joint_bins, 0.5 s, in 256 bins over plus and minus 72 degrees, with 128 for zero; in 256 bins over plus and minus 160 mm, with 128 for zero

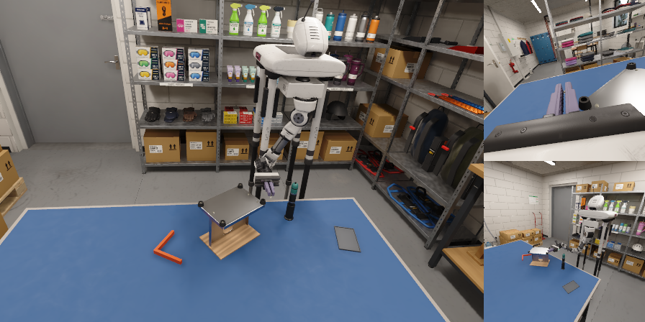R joints 124 24 -90 125 -123 37 -24, 712 -261 998, 100 -2 -2, -2 -100 0, 6. Torso joints 690. Base. Camera 1638 -561 1700, -85 15 -50, 14 99 7

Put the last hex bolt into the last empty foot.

126 131 130 125 133 126 125 0 128 128 128 128
